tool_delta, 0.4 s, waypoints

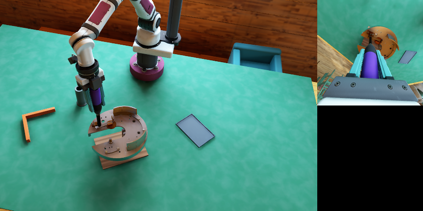R -154 801 641, 11 98 -14, 76 1 65, 35. Camera 1042, 6 77 63, 100 -7 0

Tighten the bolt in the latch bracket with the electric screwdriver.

R504497501500501499465
